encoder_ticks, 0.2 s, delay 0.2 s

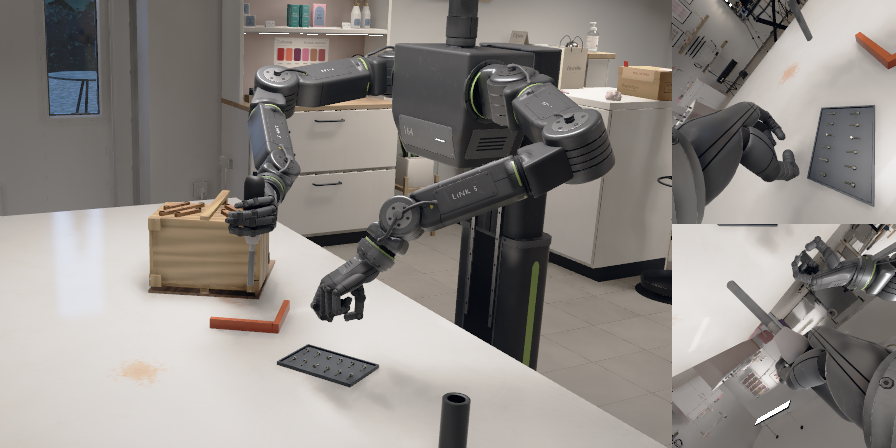R joints 86 3 -114 76 -25 -24 27, 627 178 237, 96 25 -10, -27 94 -23, 0, tips 13 43 100, 16 47 104, 4 33 101, -11 40 103, -24 39 91. L joints 73 73 -101 106 52 -33 38, 500 329 101, 0 0 -100, -97 25 0, 8, tips 14 -24 91, 15 -54 92, 5 -37 62, -8 -34 55, -18 -33 49. Torso joints 747. Base. Camera 1152 1483 622, -47 -84 -26, -88 48 4
3022,2084,751,2909,1760,1776,2353,0,13,43,100,16,47,104,4,33,101,-11,40,103,-24,39,91,2880,2883,895,3256,2643,1677,2484,8,14,-24,91,15,-54,92,5,-37,62,-8,-34,55,-18,-33,49,747,0,0,2048

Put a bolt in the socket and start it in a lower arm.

3024,2084,750,2909,1764,1778,2353,0,19,54,95,17,28,94,4,33,101,-11,40,103,-23,37,90,2876,2873,880,3251,2614,1689,2512,0,16,-37,84,18,-37,83,5,-37,60,-8,-34,53,-17,-33,48,748,0,0,2048
